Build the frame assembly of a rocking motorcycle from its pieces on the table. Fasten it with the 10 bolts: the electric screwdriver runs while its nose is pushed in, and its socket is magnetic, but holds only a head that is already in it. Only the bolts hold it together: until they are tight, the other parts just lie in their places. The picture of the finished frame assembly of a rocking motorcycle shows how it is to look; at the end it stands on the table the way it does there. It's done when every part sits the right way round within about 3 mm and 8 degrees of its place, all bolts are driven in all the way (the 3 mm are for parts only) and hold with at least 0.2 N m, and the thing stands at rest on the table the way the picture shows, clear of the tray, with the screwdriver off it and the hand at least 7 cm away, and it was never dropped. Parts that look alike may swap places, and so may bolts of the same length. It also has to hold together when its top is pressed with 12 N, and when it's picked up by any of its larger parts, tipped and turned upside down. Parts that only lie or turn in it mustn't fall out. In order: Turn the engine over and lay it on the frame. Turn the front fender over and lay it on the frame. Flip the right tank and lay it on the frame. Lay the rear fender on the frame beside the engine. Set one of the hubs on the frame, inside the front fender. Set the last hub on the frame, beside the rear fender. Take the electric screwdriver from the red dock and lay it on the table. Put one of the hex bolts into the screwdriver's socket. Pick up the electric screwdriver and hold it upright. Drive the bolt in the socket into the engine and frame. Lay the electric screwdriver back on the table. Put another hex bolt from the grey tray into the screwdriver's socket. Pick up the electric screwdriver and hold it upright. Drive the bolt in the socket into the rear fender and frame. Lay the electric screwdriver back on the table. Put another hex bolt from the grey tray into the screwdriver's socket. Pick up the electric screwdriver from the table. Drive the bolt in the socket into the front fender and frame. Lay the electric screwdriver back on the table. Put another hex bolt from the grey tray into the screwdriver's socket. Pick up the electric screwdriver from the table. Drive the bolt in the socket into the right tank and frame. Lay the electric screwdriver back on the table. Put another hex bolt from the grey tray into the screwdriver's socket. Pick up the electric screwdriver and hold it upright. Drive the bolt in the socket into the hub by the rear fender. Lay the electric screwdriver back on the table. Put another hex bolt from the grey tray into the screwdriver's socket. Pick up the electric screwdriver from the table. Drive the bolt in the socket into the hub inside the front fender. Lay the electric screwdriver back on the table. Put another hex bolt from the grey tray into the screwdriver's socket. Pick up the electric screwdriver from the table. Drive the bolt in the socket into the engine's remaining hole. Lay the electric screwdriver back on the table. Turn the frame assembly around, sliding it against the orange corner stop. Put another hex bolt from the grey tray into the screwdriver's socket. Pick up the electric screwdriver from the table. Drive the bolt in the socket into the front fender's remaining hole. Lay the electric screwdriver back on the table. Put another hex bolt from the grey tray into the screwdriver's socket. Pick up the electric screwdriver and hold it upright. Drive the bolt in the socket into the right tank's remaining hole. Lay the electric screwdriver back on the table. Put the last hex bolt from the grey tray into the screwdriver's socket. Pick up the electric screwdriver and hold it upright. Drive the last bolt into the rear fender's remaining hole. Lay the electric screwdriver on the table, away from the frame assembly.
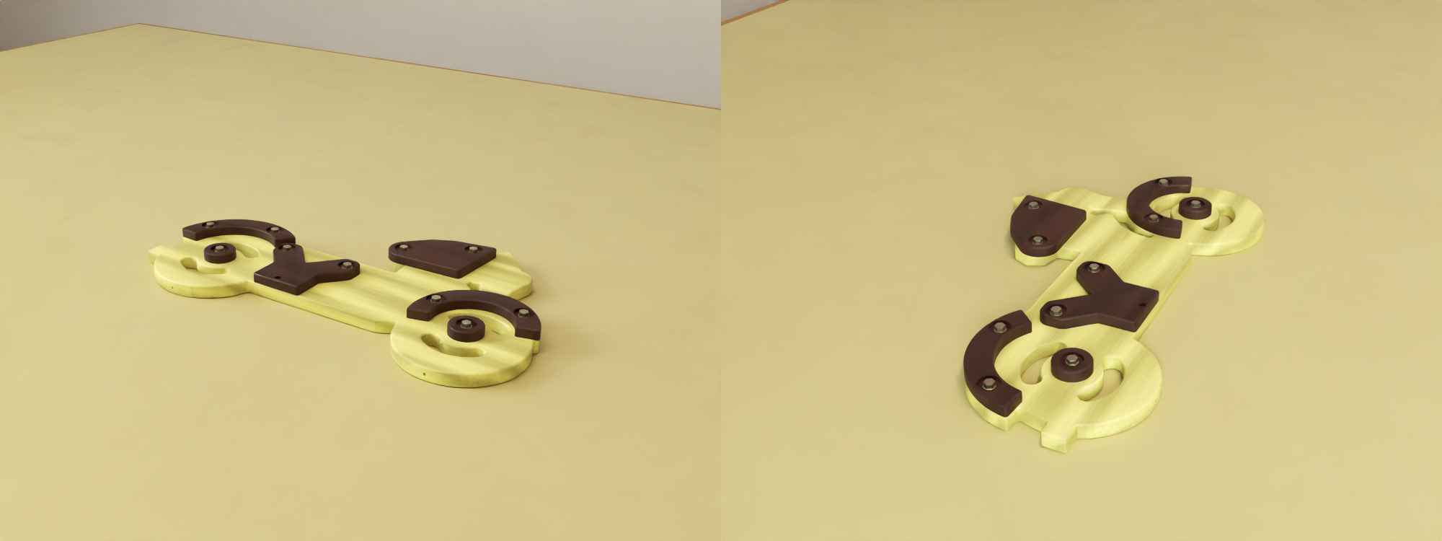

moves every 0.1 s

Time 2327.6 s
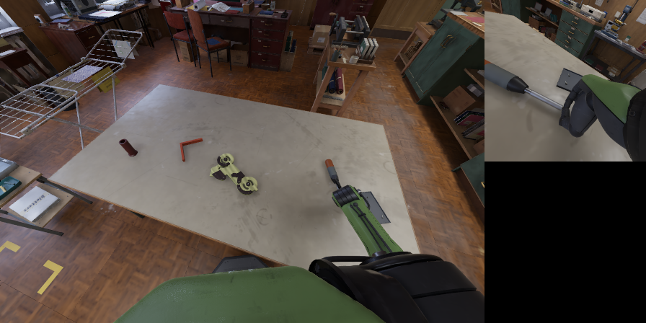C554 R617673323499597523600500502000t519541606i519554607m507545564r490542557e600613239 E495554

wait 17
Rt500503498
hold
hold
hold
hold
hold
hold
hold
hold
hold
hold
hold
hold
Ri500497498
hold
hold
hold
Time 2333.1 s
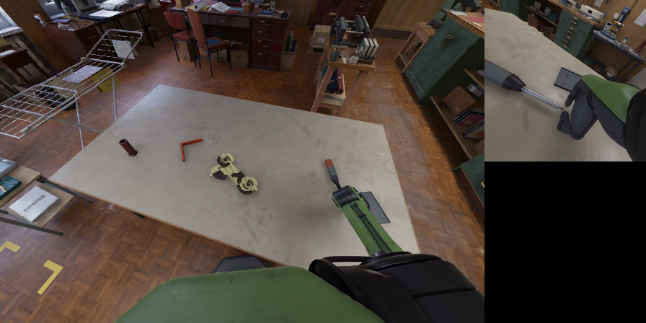C554 R618673321500598521600500501005t517533606i518562608m507544571r490540564e600613239 E495554

R499491500500500499500t500499500m500500502
R499484500500500498500m500500502r500500502
R500477500500499496500
R500473499500498495500
R500473499500498495500
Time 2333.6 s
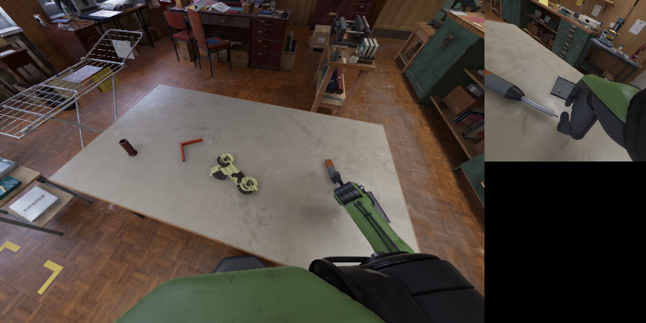C554 R617664321505598521600494502006t517532606i518562608m507543574r490540566e604610238 E495554

R500479500500498496500
R500489501
hold
hold
R500500500
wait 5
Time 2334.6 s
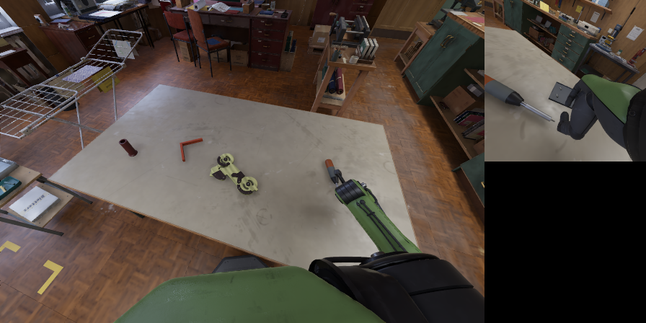C554 R618659321508597521599491504006t517532606i518562608m507543574r490540566e606607238 E495554

hold
hold
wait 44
Ri500501500
Rt500497505i500504505m499500505
Rt500487514i497518515m498505522
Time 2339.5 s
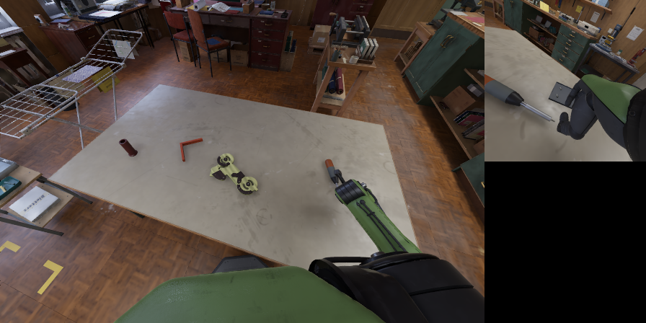C554 R618659321508597521599491504009t517530609i518565612m506543577r490540566e606607238 E495554

Rt500472517i502532517m498525542
Rt499463511i503536509m500548543
Rt500474504i505520501m501557527
Rt498485499i505510498m501535509
Rt498493498m501519500
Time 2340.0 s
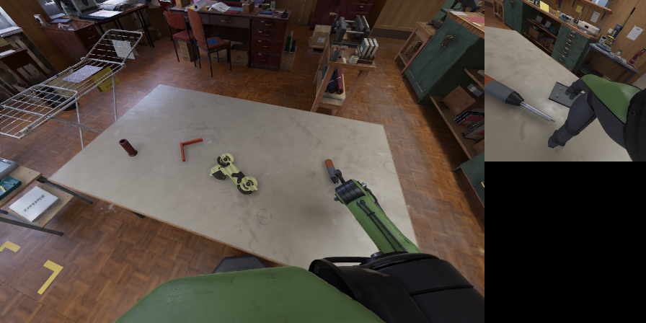C554 R618659321508597521599491504096t516491624i523604624m506601626r490540566e606607238 E495554

Rt498495499
hold
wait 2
B500500501
R498499502500499500500 B500500510
R493498509500497501500 B500500526
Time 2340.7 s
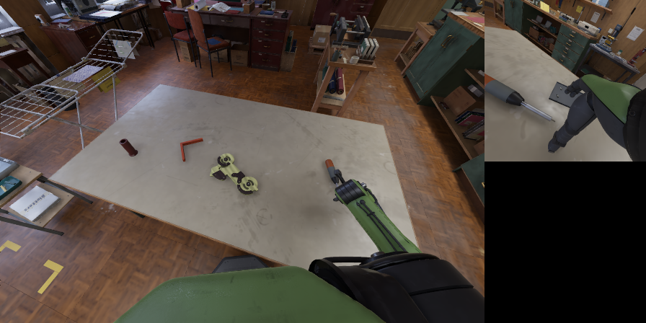C554 R617659322508597521599491505096t515487623i524605624m506606625r490540566e606607238 E495554

R485497519500494503500 B500500544
R480496524499493504500 B500500555
R482496521499493503500 B500500555
B500500545
R504501494501501499500 B500500526
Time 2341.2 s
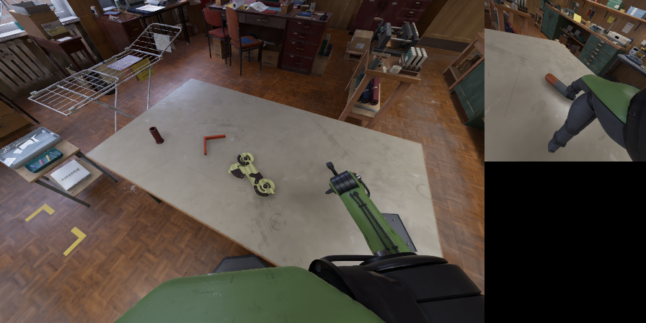C554 R610657330501598521599495515096t515487623i524605624m506606625r490540566e601612243 E495554

R515503481501506498500
R519504476501508497500
R516503480500506497500
R509502489500504498500
R504501496
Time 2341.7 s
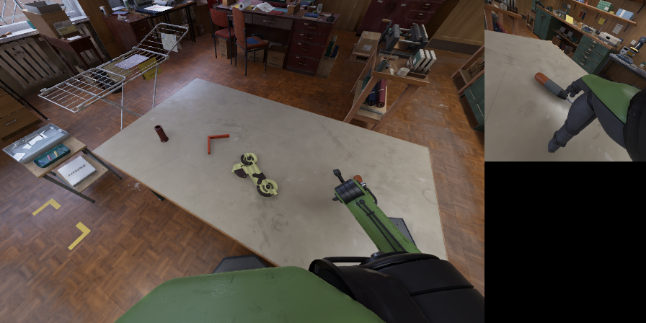C554 R617659322508597521599491505096t515487623i524605624m506606625r490540566e606608238 E495554

R501500499
hold
hold
hold
hold
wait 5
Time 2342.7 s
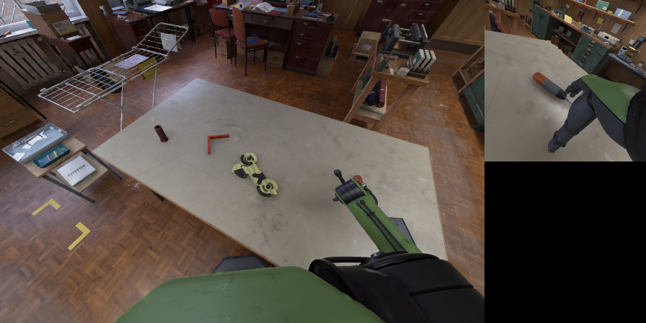C554 R618659321508597521599491504096t515487623i524605624m506606625r490540566e606607238 E495554

hold
hold
hold
hold
hold
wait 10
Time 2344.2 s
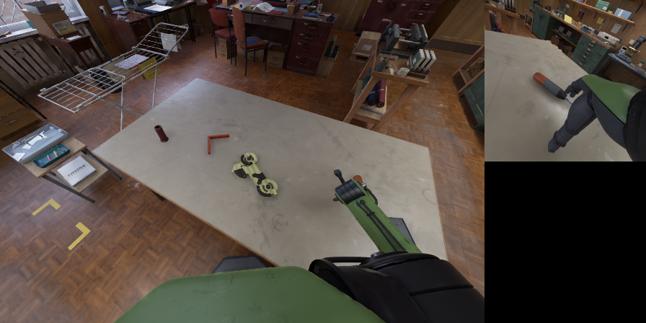C554 R618659321508597521599491504096t515487623i524605624m506606625r490540566e606607238 E495554

hold
R505501503499501500500t500508501i500487501m500491500
R513502509498503499500t500512501i500483501m500487500
R523503516497506499500t500515501i500485501m500487500
R532504521496509499500t500513500i500488500m500487500
